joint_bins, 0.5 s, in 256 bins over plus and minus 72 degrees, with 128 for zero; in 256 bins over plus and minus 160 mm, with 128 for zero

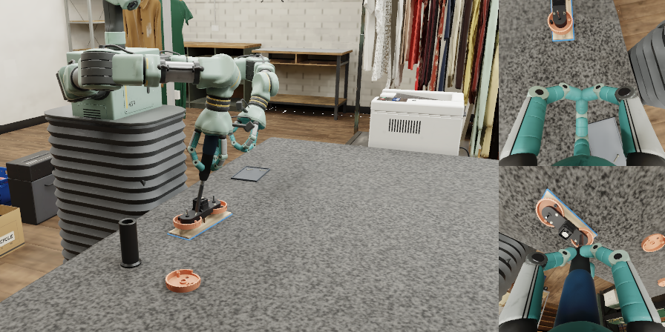R joints 106 41 -106 84 -114 117 -93, 521 -294 181, -16 -7 -98, 9 -99 5, 19, tips 0 -18 145, 14 -3 143, -8 19 144. L joints 90 34 -94 102 -87 67 -120, 468 19 137, -12 -57 -82, -93 -22 29, 0, tips 0 7 133, 7 -4 133, -6 -4 132. Torso joints 293. Base. Camera 1107 -1359 555, -39 87 -30, 92 40 0

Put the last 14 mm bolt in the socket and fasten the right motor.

127 137 133 141 127 121 136 9 128 128 127 128 128 129 128 128 128 128 128 128 128 128 128 128 0 128 128 128 128 128 128 128 128 128 128 128 128 128
